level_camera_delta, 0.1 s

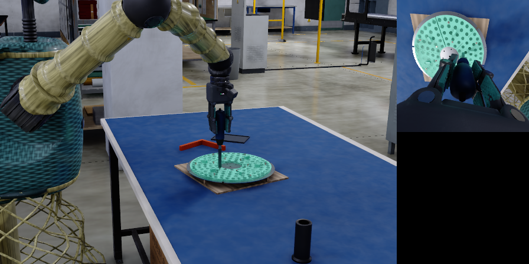R 74 461 1687, 2 100 1, -96 2 -28, 34. Base. Camera 646, 0 27 96, 100 0 0

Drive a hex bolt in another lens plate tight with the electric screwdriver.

R498502500500500502490
